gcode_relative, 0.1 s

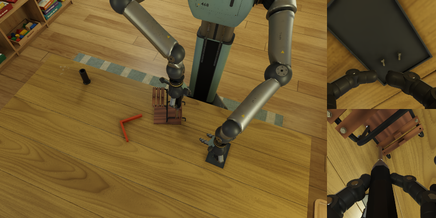R 495 -41 209, -1 10 -99, -98 20 3, 22, tips 0 -22 144, 23 77 145, 0 18 145, -23 78 145. L 613 206 35, -1 -1 -100, 71 70 -1, 9, tips 0 14 129, 23 -102 129, 0 -12 131, -23 -96 135. Base. Camera 1106 123 1143, -50 -20 -85, -37 93 0

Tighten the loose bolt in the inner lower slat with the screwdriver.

T1 G91 G1 X-0.1 Y-0.1 Z-1.3 A0.0 B0.0 C0.0 S6.7
T2 G91 G1 X0.0 Y0.0 Z0.0 A0.0 B0.0 C0.0 S9.1
